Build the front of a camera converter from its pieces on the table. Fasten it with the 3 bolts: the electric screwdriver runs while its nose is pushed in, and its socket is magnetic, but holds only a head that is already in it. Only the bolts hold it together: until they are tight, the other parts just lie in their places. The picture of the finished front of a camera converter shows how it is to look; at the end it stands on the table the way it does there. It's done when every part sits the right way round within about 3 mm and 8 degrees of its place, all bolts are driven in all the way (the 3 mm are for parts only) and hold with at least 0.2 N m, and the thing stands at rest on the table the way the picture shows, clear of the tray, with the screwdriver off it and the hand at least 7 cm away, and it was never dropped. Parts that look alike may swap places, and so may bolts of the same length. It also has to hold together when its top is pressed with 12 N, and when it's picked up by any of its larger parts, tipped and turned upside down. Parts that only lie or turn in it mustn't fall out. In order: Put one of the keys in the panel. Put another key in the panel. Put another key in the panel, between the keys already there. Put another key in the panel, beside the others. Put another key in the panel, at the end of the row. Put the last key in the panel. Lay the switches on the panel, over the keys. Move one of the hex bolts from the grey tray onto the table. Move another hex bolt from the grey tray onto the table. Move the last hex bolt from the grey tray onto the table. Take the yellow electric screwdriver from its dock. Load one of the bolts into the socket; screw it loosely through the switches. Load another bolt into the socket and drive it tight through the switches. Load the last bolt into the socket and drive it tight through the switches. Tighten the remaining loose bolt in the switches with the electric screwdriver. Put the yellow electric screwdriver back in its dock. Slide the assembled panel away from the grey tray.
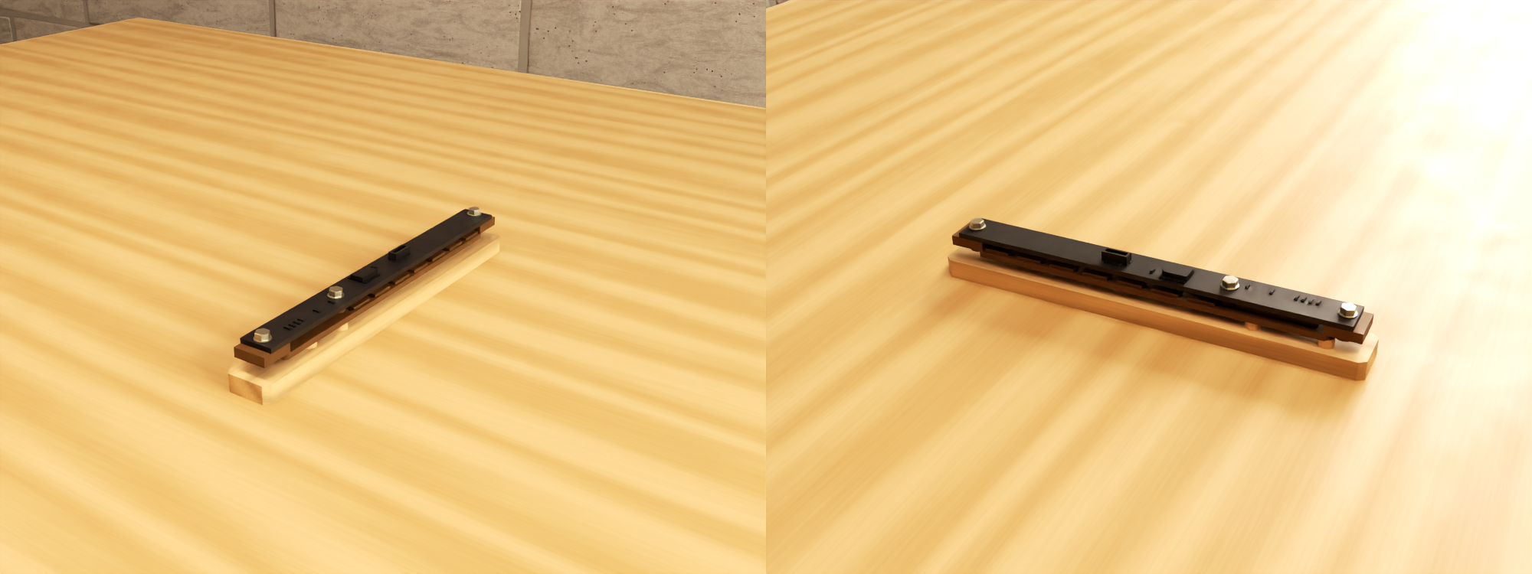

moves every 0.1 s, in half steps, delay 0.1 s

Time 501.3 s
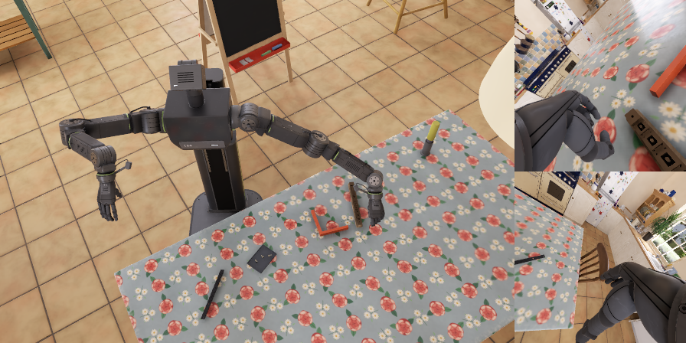C553 R351830461500600500500500400081t513490603i518589604m503589605r489590602l476588586e299807536 L598928498500600496496504600013t515478591i514443592m506463562r492466555l482467550e538862556

B508483510
B512474516
B517465522
B521457526
B524451530
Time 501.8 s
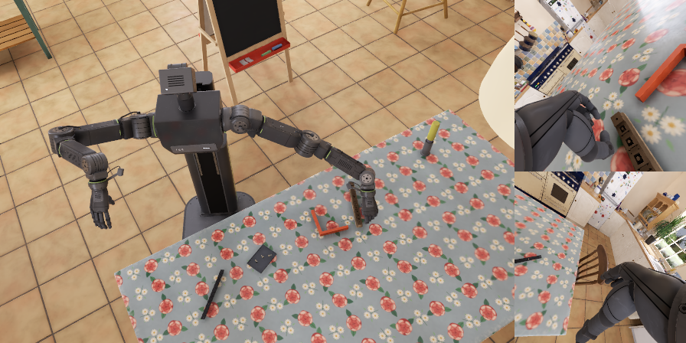C553 R345829452500600500505500400081t513490603i518589604m503589605r489590602l476588586e290808526 L590928502500600496490504599013t515478591i514443592m506463562r492466555l482467550e529862557

B527446533
B529442536
B530440537
B531440537
B530441537
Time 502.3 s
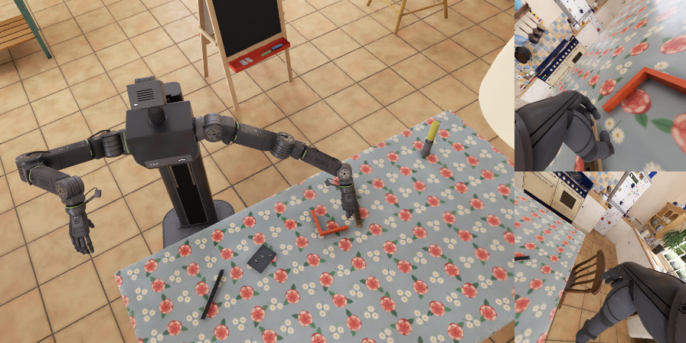C553 R334830430500600500517500401081t513490603i518589604m503589605r489590602l476588586e270807494 L572928509501600496479504598013t515478591i514443592m506463562r492466555l482467550e502862556

B528443535
B526447532
B524453529
B520460525
B516467520
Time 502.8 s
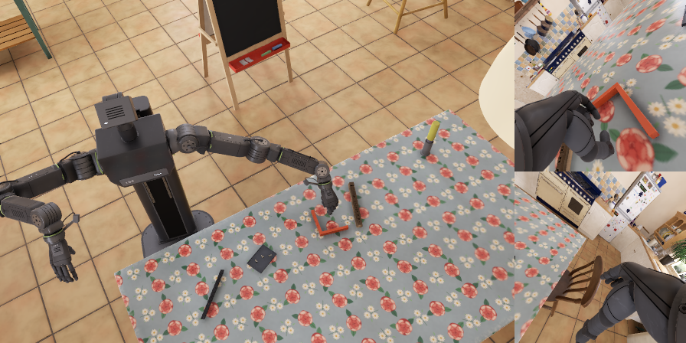C553 R325830403500600500530500405081t513490603i518589604m503589605r489590602l476588586e254807461 L549928513502600496465504594013t515478591i514443592m506463562r492466555l482467550e477862551

B512476515
B507485510
hold
hold
B500499500
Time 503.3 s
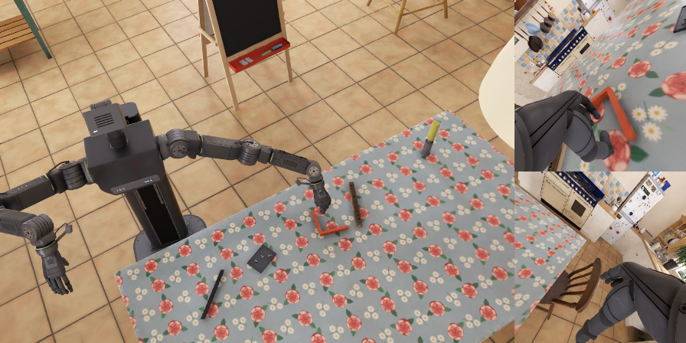C553 R323830395500600500534500406081t513490603i518589604m503589605r489590602l476588586e249807448 L543928514502600496462504592013t515478591i514443592m506463562r492466555l482467550e467862549

B501498501
B502497502
B502496502
B502495503
B503494504
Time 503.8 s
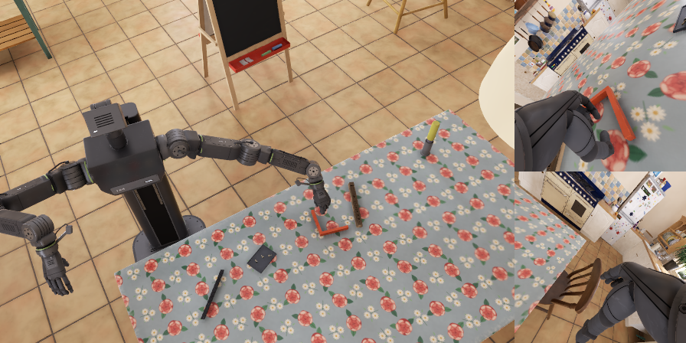C553 R323830394500600500535500406081t513490603i518589604m503589605r489590602l476588586e249807446 L542928514502600496461504592013t515478591i514443592m506463562r492466555l482467550e466862548

B503493504
B503493504
B504492505
B504492505
B504491505
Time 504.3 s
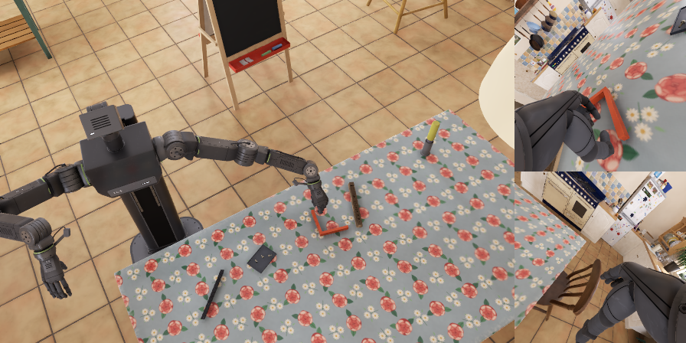C553 R323829391500600500536500407081t513490603i518589604m503589605r489590602l476588586e247807442 L540928515502600496460504591013t515478591i514443592m506463562r492466555l482467550e463862547

B504491506
B505491506
B505491506
B504490506
B504490506
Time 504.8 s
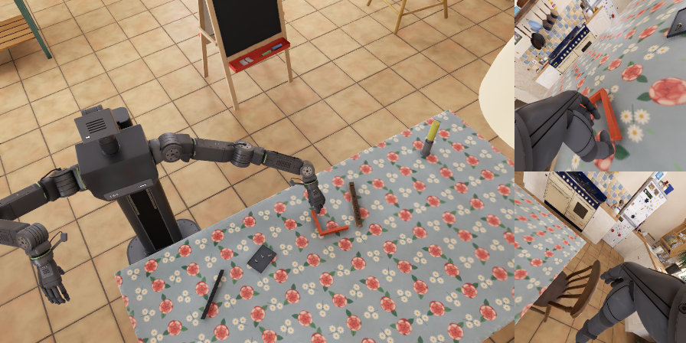C553 R322830386500600500538500408081t513490603i518589604m503589605r489590602l476588586e245807436 L536928515502600496458504590013t515478591i514443592m506463562r492466555l482467550e459862546

B505490506
B505490506
B504491505
B504491505
B504492505
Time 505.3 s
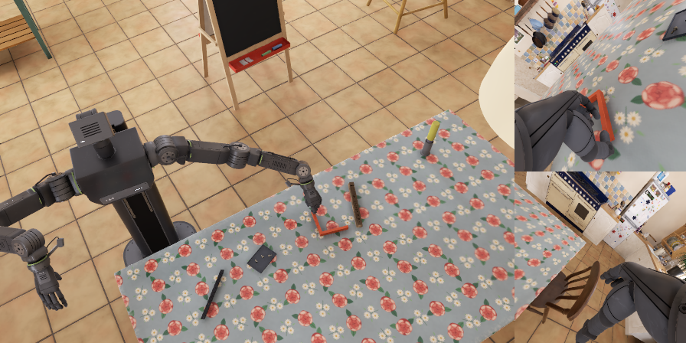C553 R321830382500600500540500408081t513490603i518589604m503589605r489590602l476588586e243807430 L533928515502600496456504590013t515478591i514443592m506463562r492466555l482467550e454862544

B504492505
B503492505
B503493504
B503494504
B503495503
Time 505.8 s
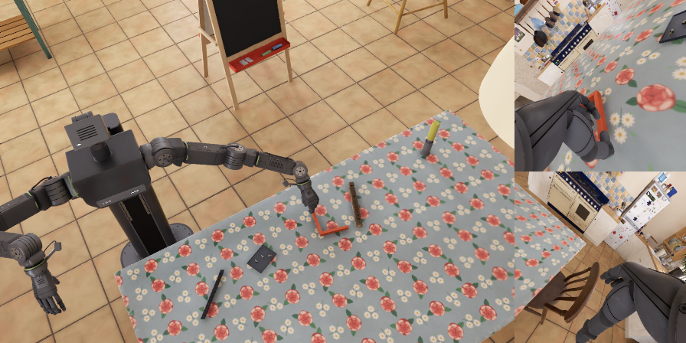C553 R320830379500600500542500409081t513490603i518589604m503589605r489590602l476588586e242807425 L530928515502600496454504589013t515478591i514443592m506463562r492466555l482467550e451862543

B502495503
B502496502
B501497502
hold
hold
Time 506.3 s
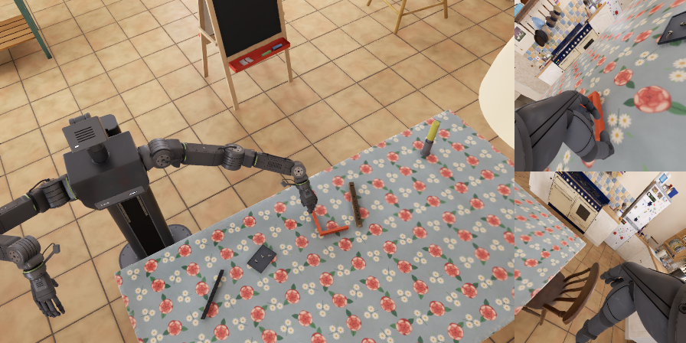C553 R320830377500600500543500410081t513490603i518589604m503589605r489590602l476588586e241807422 L528928516502600496453504588013t515478591i514443592m506463562r492466555l482467550e449862542

hold
hold
hold
hold
hold
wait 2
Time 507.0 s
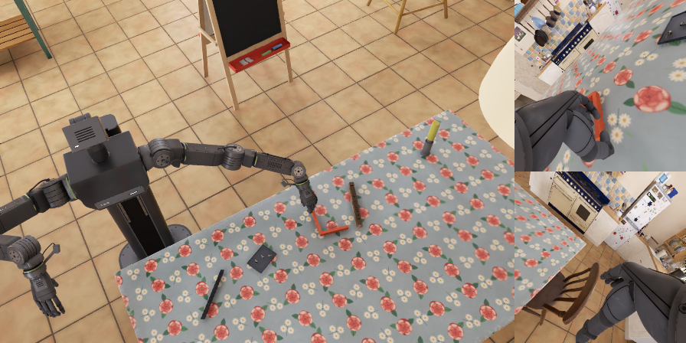C553 R320830377500600500543500410081t513490603i518589604m503589605r489590602l476588586e241807422 L528928516502600496453504588013t515478591i514443592m506463562r492466555l482467550e449862542

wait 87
L496492500
L488480492500498500500
L473474475500494500500
L446480450500488500500
L422490429500482500500
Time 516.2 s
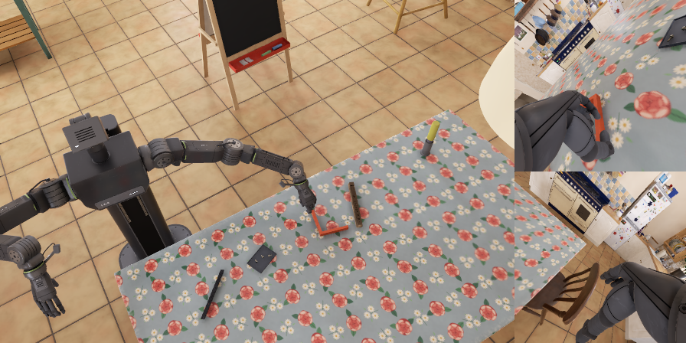C553 R321830377500600500543500410081t513490603i518589604m503589605r489590602l476588586e241807422 L526925513502600497451504587013t515478591i514443592m506463562r492466555l482467550e447861549

L409496415498480500500
L407498411498480500500
L407500409496480502500
L405502407496482502500e514456494
L403502407496482502500
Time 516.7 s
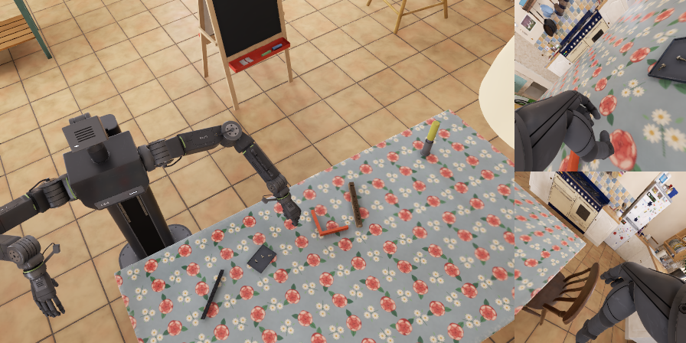C553 R320830377500600500543500410081t513490603i518589604m503589605r489590602l476588586e241807422 L508925495504600498438504578013t515478591i514443592m506463562r492466555l482467550e447847561

L407498409496480502500
L409498411498478500500
L409498409498478498500
L411498407498478498500
L411498407498480500500
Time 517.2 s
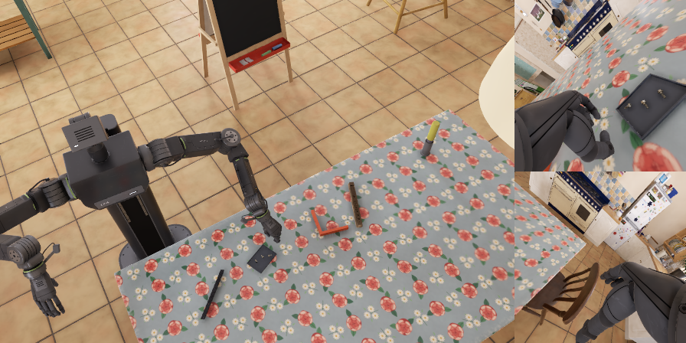C553 R320830377500600500543500410081t513490603i518589604m503589605r489590602l476588586e241807422 L487926475504600498426504568013t515478591i514443592m506463562r492466555l482467550e444857560

L409500409498480500500
L409500411498480500500e480582429
L409500411500480500500
L409498411500480500500
L409496409500480500500e465568401
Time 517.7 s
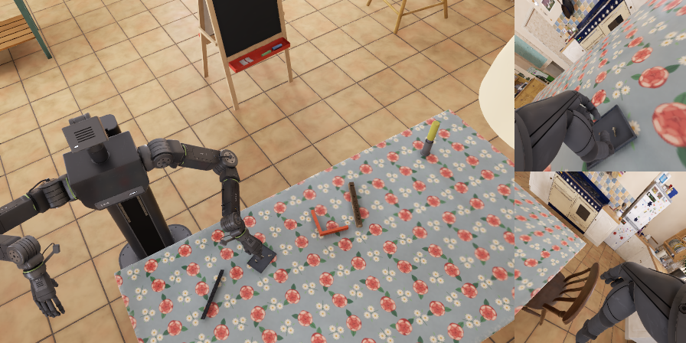C553 R320830377500600500543500410081t513490603i518589604m503589605r489590602l476588586e241807422 L467926455504600498417505555013t515478591i514443592m506463562r492466555l482467550e438877547

L411494409498484500500e511510398
L424496425498486500500e567434404
L446500448498488500500e593384409
L463504469500488502500e583372411
L469504475502488504500e557384406
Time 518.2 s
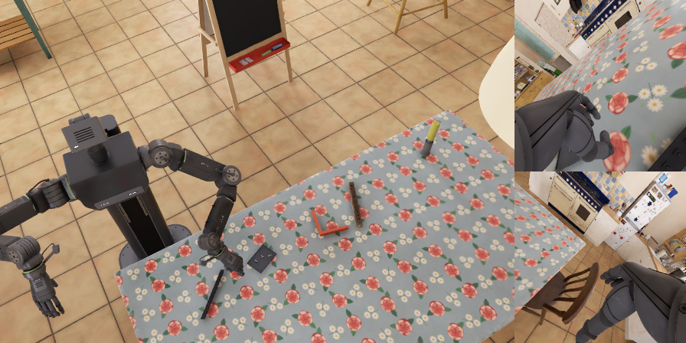C553 R320830376500600500543500409081t513490603i518589604m503589605r489590602l476588586e241807422 L449925437506600497411507545013t515478591i514443592m506463562r492466555l482467550e443875525

L459504465502488504500e534390383
L446502448502486502500e509396358
L446500442502484500500e487412359
L454498448502486500500e474436383
L465498463502490500500e473460417
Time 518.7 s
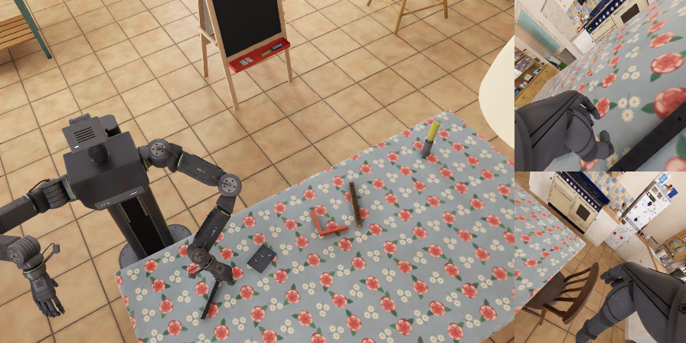C553 R320830376500600500543500410081t513490603i518589604m503589605r489590602l476588586e241807422 L439927427505600498407506535013t515478591i514443592m506463562r492466555l482467550e450852498

L475498477500494500500
L482498485500496500500e485490467
L486500488500496502500
L492500492
L494500496
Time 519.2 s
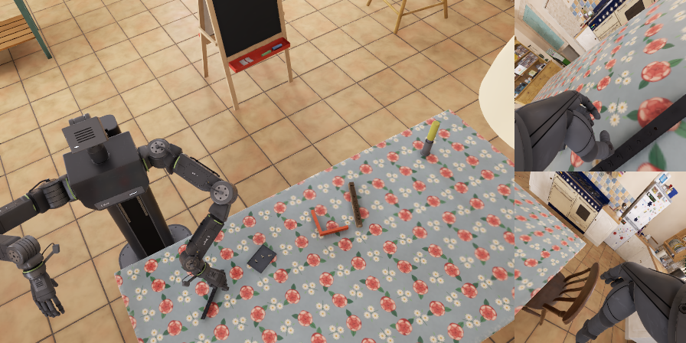C553 R320830377500600500543500410081t513490603i518589604m503589605r489590602l476588586e241808422 L434926422506600498405506531013t515478591i514443592m506463562r492466555l482467550e445847486

hold
hold
hold
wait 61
L492504502t499505500i499495500e492492488
L478512503500500502500t498510500i498489499e487490476
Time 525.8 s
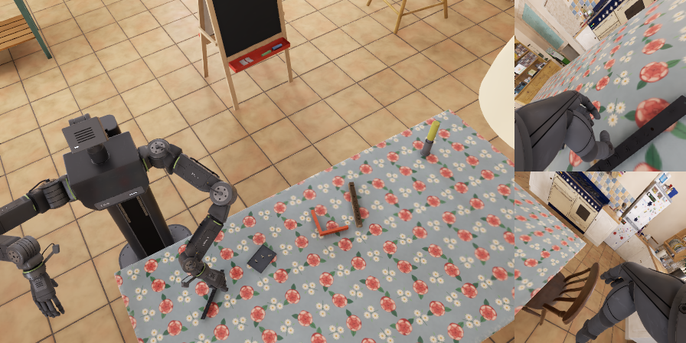C553 R320830377500600500543500410081t513490603i518589604m503589605r489590602l476588586e241808422 L433927421505600499405505531013t515479591i514443592m506463562r492466555l482467550e445847485

L464522503502500504500t498510501i499490500e479490465
L454530502504500506500t499506500e475496463
L458532503504500506500e475502467
L472532503
L486530504500500502500
